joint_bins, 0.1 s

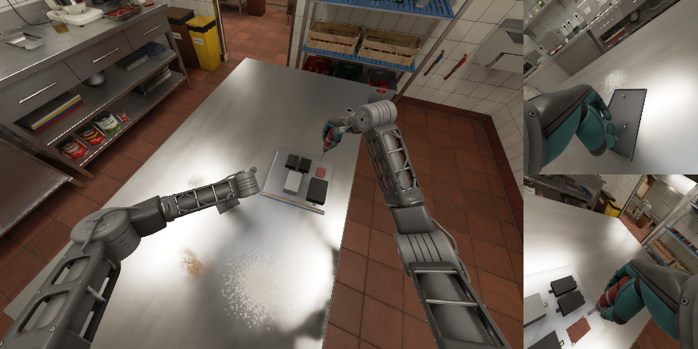R joints 50 26 -25 77 38 -81 6, 695 -262 963, -4 1 -100, 98 20 -4, 27, tips 15 24 124, 24 65 125, 7 67 125, -10 44 56. L joints 64 23 -89 86 42 -109 138, 532 150 794, 0 2 -100, -25 -97 -2, 1, tips 18 -35 106, 18 -59 107, 7 -44 74, -10 -40 66. Torso joints 327. Base. Head 0 58. Camera 228 0 1476, 52 0 -85, 0 -100 0

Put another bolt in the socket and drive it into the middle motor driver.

128 128 128 128 128 128 128 32 128 128 128 128 128 128 128 128 128 128 128 128 127 128 129 127 129 127 130 2 128 128 128 128 128 128 128 128 128 128 128 128 128 128 128 128 128 128
